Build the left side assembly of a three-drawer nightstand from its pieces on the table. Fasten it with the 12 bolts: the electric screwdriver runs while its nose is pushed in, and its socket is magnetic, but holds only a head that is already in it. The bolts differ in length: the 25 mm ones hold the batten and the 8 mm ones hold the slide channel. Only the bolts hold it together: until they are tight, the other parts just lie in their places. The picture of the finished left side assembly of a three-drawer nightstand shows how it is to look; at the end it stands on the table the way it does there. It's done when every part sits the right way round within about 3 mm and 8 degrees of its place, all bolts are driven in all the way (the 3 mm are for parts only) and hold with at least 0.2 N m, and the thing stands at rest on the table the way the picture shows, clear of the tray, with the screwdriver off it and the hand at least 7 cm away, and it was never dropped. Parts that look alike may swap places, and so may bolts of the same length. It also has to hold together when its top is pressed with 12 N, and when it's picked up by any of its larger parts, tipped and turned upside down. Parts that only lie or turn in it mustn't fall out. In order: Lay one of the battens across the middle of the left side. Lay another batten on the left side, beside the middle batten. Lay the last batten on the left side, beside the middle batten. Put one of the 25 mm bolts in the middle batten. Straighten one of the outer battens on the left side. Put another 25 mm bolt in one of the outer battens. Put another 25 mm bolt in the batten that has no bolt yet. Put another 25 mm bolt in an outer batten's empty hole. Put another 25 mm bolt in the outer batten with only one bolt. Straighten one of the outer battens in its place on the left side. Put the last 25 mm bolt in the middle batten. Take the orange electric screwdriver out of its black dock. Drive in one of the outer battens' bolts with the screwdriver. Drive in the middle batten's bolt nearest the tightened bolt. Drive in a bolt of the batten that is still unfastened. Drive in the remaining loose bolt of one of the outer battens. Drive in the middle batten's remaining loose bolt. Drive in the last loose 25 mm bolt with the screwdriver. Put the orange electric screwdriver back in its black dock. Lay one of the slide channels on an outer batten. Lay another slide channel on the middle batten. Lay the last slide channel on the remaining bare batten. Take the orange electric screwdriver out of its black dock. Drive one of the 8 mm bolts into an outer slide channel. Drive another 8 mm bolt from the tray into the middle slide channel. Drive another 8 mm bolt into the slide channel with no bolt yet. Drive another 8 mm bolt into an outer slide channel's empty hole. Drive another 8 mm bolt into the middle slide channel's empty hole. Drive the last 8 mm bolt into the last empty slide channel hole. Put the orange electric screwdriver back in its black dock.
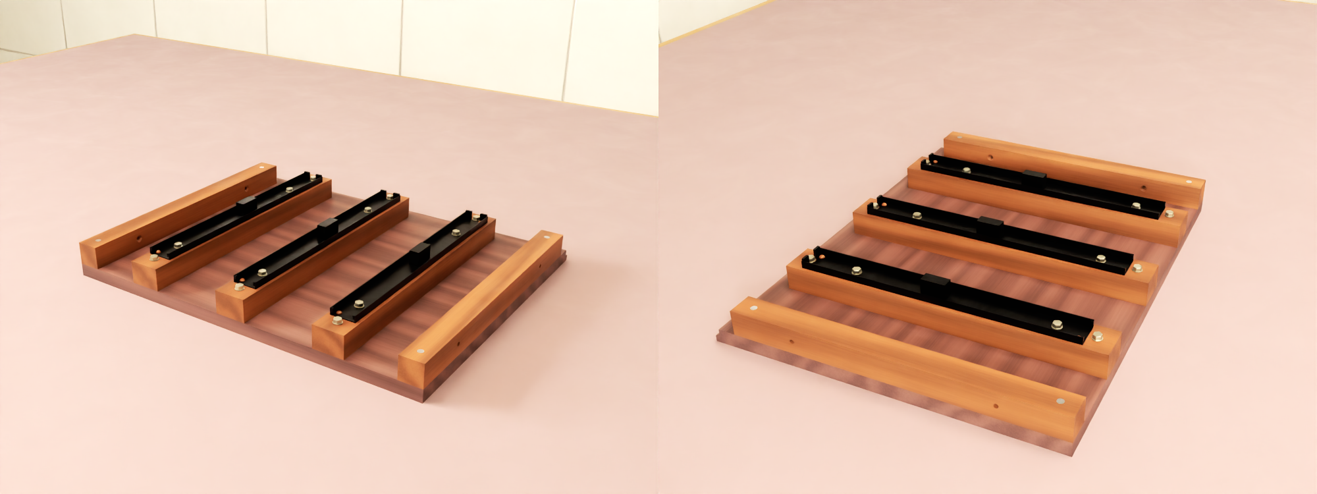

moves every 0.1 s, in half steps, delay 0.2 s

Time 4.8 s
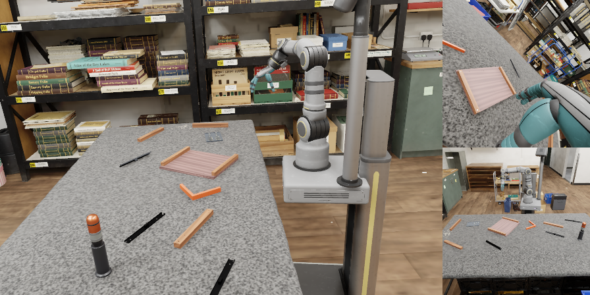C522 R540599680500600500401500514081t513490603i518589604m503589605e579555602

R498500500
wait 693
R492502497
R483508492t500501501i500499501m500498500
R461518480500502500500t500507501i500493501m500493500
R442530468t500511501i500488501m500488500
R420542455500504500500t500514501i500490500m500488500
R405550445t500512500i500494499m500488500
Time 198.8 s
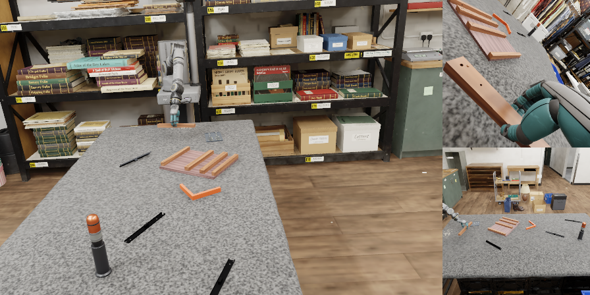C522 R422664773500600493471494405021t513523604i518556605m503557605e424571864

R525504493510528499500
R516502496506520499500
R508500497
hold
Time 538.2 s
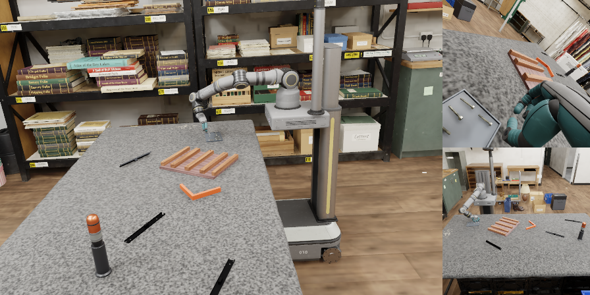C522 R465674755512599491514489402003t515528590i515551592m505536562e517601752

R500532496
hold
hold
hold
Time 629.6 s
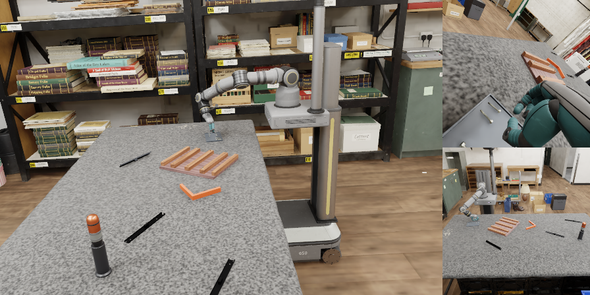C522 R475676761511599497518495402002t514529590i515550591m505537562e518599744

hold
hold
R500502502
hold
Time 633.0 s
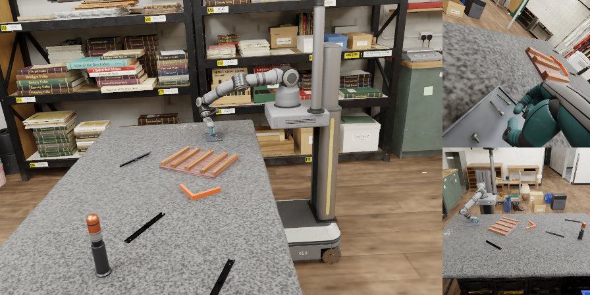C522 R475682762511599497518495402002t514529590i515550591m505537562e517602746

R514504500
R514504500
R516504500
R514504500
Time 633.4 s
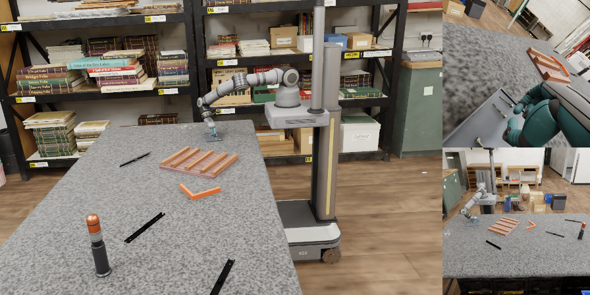C522 R476683762511599497518495402002t514529590i515550591m505537562e517602745

R516504500
R514504500498498498500
R512506501
R508508501
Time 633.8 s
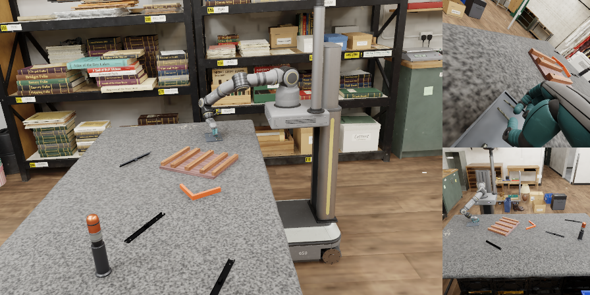C522 R479683761511599497518495402002t514529590i515550591m505537562e518601743

R504508500500500500500
R502508500
R502508500
hold
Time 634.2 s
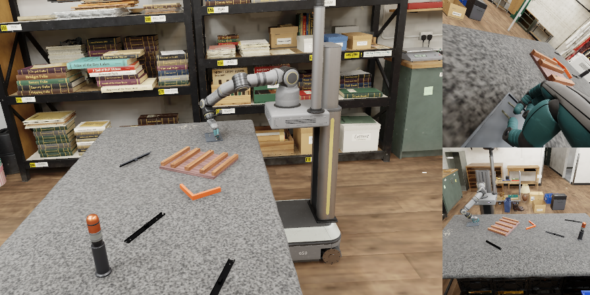C522 R480685761511599496518494402002t514529590i515550591m505537562e518602743

R500506502
R500506502
hold
R500504500
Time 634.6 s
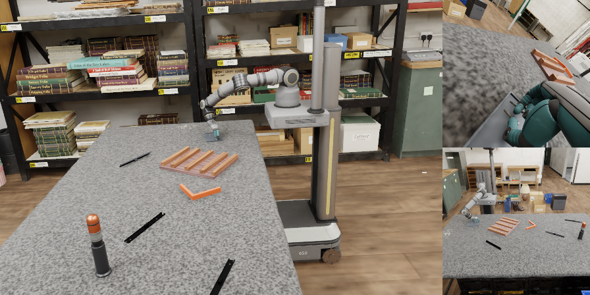C522 R481686761511599496518494402002t514529590i515550591m505537562e518602743

R500506500
R500508500
R500500500t501499501
hold
hold
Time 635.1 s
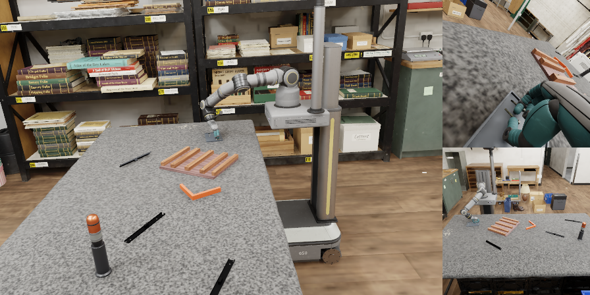C522 R481686761511599496518494402002t514529590i515550591m505537562e518603743

hold
Rt500499501i500501501
hold
hold
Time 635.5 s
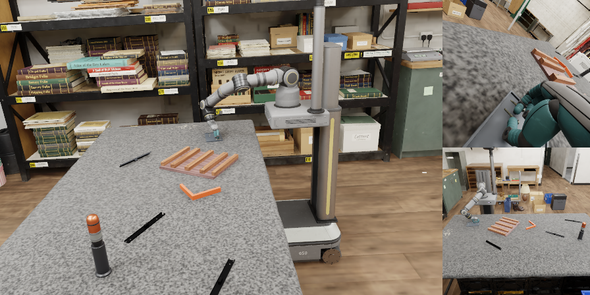C522 R481686761511599496518494402002t515529590i515550591m505537562e518603743

Rt500504500i500495500
hold
Rt500504500i501494499
Rt500503500i501495499
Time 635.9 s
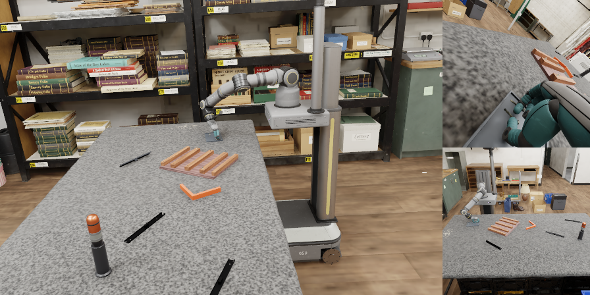C522 R481686761511599496518494402002t515529590i515550592m505537562e518603743

Rt500503500
Rt500499500i499500500
Rt500500499i500499499m500500498
Rm500500497
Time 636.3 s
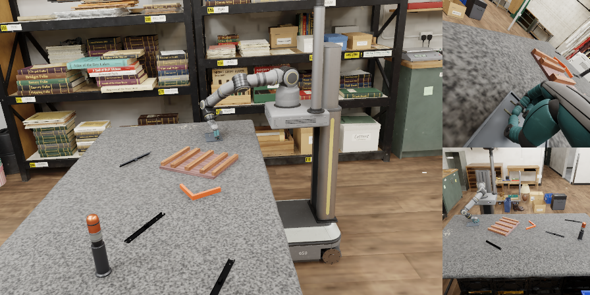C522 R481686761511599496518494402000t515533591i516544592m505537562e518603743

Rt500502499i500498499
Ri500498500m500500498
hold
Rt500501500m500500499
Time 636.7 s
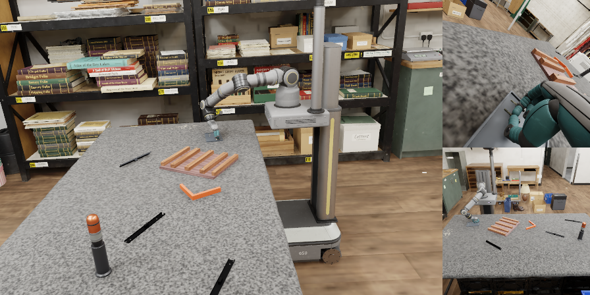C522 R481686761511599496518494402000t515533590i516544591m505537560e518603743

hold
Rm500500499
hold
hold
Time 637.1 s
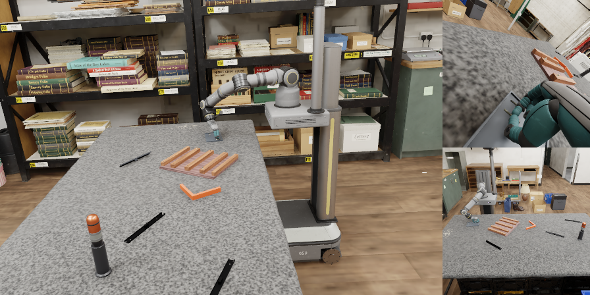C522 R481686761511599496518494402000t515533590i516544592m505537559e518603743

Re496476521
hold
hold
hold
hold
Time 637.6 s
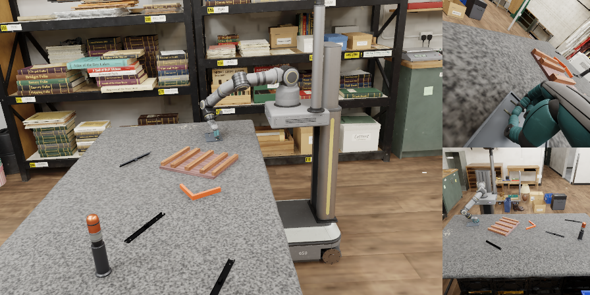C522 R481686761511599496518494402000t515533590i516544592m505537558e517600745

hold
hold
hold
hold
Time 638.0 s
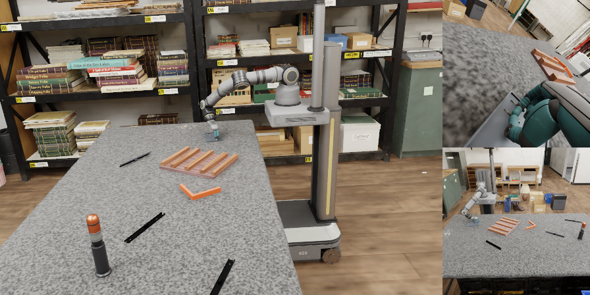C522 R481686761511599496518494402000t515533590i516544591m505537558e517599746

hold
hold
hold
Ri500498499
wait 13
R500498500
R500490502
R500480502
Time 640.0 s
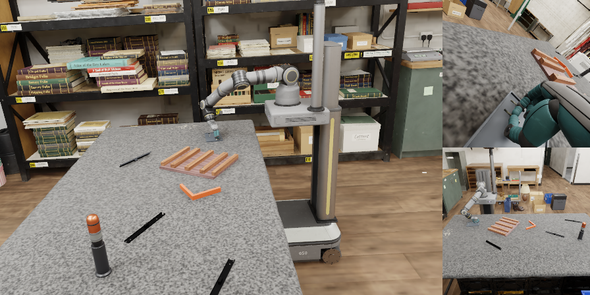C522 R481686761511599496518494402000t515533590i516544591m505537558e517599746

R500460500
R498444498
R492432497498498504500
R483428494499498510500
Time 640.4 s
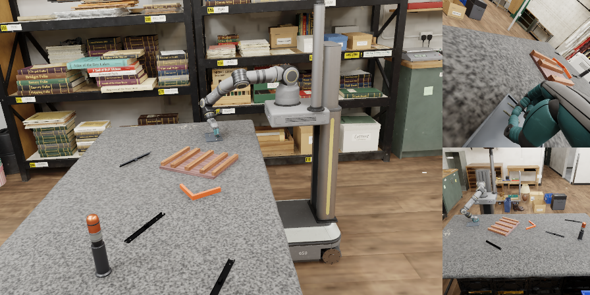C522 R481683761511599496518494402000t515533590i516543591m505537558e517598745

R468438488496496521500
R453454479495496529500
R441472475494494539500
R432486470493494545500
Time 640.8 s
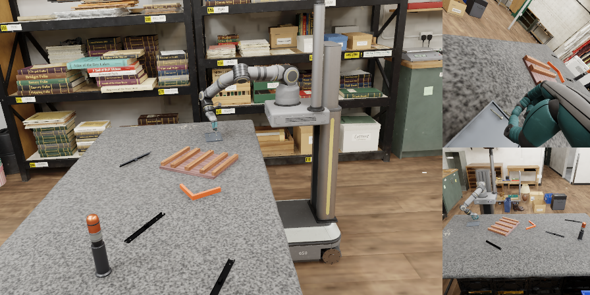C522 R477672760504600496520495402000t515533590i516543591m505537558e518590743

R428492468492494549500
R426496466490494550500
R426498468490494550500
R424498467490494550500
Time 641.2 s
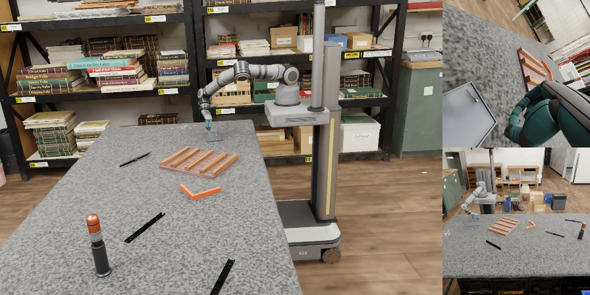C522 R466670755481598492524496403000t515533590i516543591m505537558e519587742

R424498467490494550500e496512504
R424498467490494550500
R426500468488494550500
R426498468488494550500
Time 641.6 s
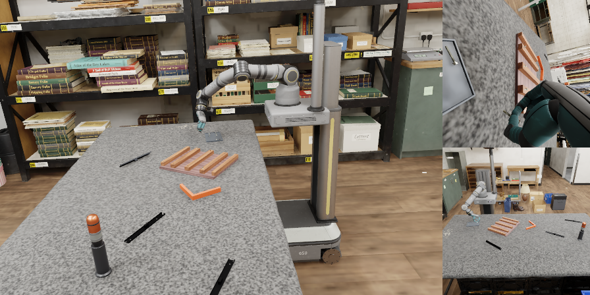C522 R454669749457589485529498404000t515533590i516543591m505537558e519587743

R430498472487494548500
R437498475489496542500
R452500481490498533500
R466500486493498523500
